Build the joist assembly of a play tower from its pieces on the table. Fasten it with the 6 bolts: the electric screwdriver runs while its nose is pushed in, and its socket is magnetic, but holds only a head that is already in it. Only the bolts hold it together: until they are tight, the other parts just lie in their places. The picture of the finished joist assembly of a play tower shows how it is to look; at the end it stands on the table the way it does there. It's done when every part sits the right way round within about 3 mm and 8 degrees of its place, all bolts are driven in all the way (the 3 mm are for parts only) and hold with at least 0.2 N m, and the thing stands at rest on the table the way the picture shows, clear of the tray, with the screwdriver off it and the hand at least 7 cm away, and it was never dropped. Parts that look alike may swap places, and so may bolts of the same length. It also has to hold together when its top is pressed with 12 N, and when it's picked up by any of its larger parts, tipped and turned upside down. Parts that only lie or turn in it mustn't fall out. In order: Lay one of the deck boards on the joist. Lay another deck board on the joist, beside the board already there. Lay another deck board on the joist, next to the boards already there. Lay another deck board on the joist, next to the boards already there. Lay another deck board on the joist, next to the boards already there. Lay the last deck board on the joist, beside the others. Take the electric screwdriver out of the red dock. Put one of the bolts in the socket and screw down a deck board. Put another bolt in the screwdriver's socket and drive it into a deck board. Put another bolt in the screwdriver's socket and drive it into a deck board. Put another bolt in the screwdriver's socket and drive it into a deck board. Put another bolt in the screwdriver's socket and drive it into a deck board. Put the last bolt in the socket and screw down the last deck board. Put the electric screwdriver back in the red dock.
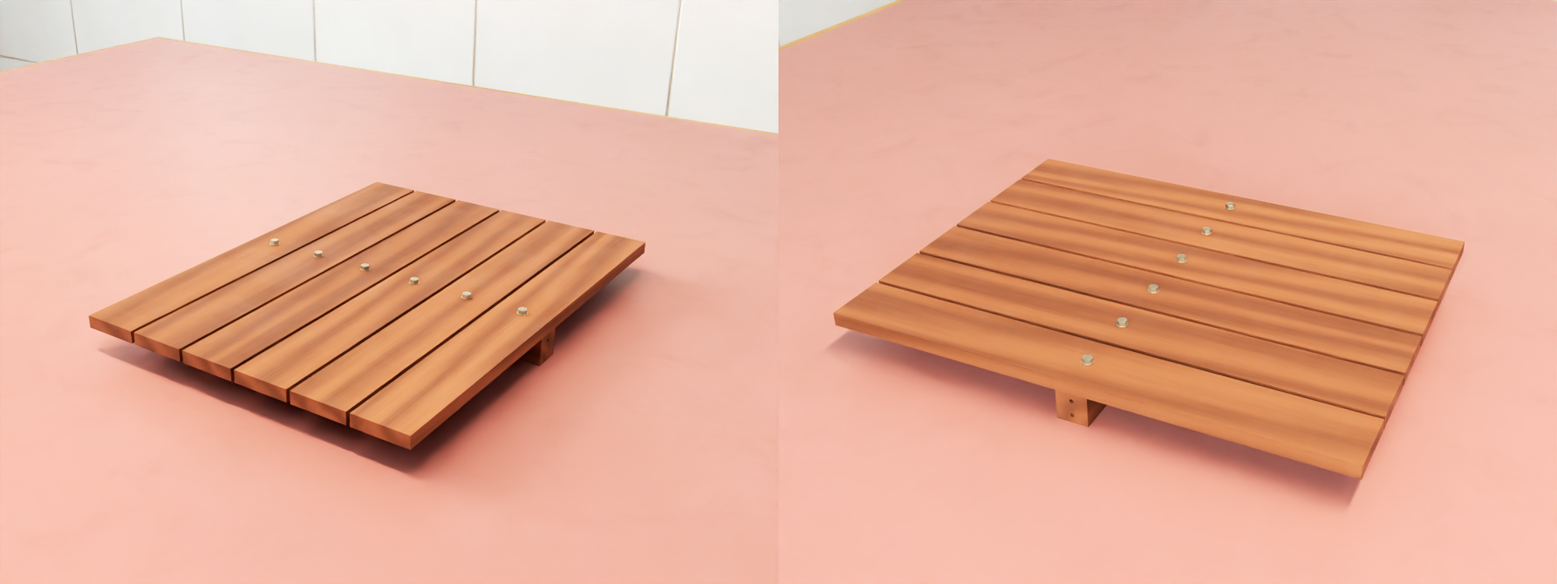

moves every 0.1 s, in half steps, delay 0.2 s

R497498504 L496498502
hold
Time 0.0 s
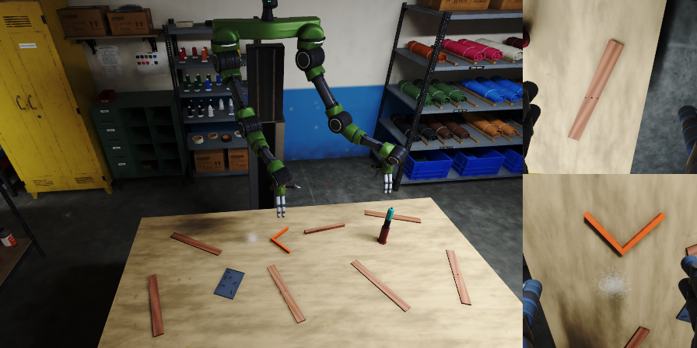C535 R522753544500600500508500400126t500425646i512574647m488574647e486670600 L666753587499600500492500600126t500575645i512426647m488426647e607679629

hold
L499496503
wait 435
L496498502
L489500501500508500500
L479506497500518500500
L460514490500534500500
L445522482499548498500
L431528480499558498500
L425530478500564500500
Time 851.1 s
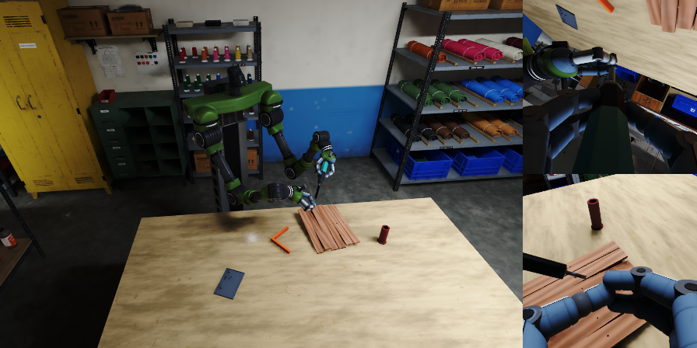C535 R567757545583551477474499403000t500496629i512503630m488504631e465775593 L582734583464541416591537479018t500519645i512483646m488484646e553779662

hold
hold
Lt500476489
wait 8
R483498493504506500500t500502498i500498499m500498498 L502494499504500498500
R465498481510514502500t500504498i500497499m500497498 L507490497509502496500
R438496463518528505500t500505497m500496498 L515486490515502490500
R418496448526540508500t500505496i500496498m500495497 L522484485521504488500
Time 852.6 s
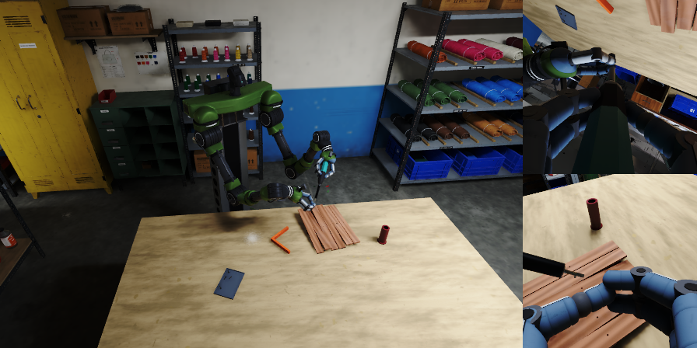C535 R565757544582551476471501404000t500497628i512502629m488504630e464775593 L582734582464543417591537480018t500519645i512483646m488484646e554778661

R400500439531548510500t500502498i500499499m500497498 L528486480524504486500
R392504436534552510500t500499500i500501500m500499499 L532490478529504486500
R389510435535552512500t500491502i500509502m500507501 L531494476529504486500
R391514435534552510500t500496502i500504502m500503501 L527498478531504485500
R390520433532552511500t500492501i500508501m500507500 L527502478528502484500
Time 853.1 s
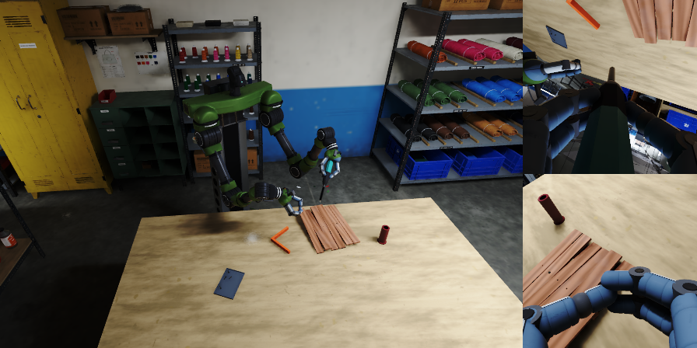C535 R547758532570562464444516419000t500496628i512502629m488504630e457778593 L588732579466559426593532483018t500519645i512483646m488484646e560771653

R390524433532552511500t500497500i500503500m500503500 L529504477528502484500
R392526432533552513500t500495500i500505500m500505500 L530508479528504484500
R395526433532550511500t500498500m500502500 L530512479531504485500
R397530434532550511500t500497500i500503500m500503500 L529516477531504485500
R397532434532552511500i500502500 L531520476528502484500
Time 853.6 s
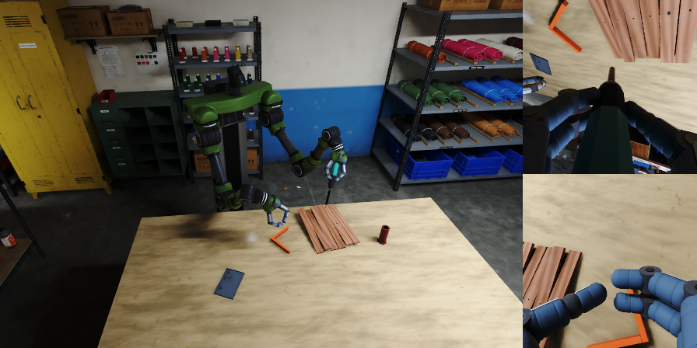C535 R523763518548577459417526452005t500488629i512511631m488511631e450780591 L595734574472576442596525486018t500519645i512483646m488484646e563761643

R397536434532552511500t500498500i500502500m500502500 L531522476528504484500
R397540434532550511500t500498500i500502500m500502500 L532526478528504484500
R399544433532550511500 L531528476528504484500
R402544434532550511500 L529532477528504484500
R401544437530550512500 L529534477528502484500
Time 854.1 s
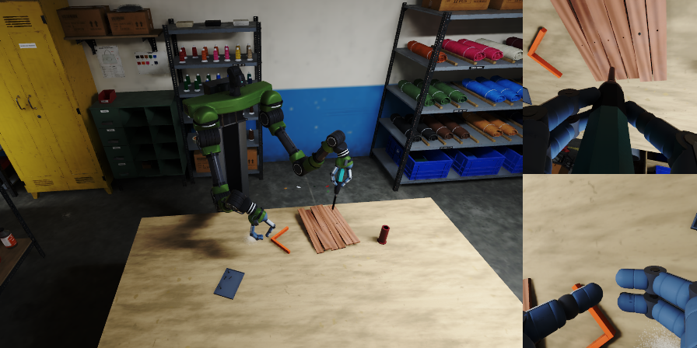C535 R501772503527590466404526493011t500485629i512514631m488514631e444778586 L602740569479590462598517487018t500519645i512483646m488484646e563755636

R398546440530548512500 L529538477528504484500
R398550440530546512500 L529542477528504484500
R399556437529546510500 L531544476528504484500
R405562437529546510500 L528544480524502486500
R410564441527544509500 L525544483523502487500
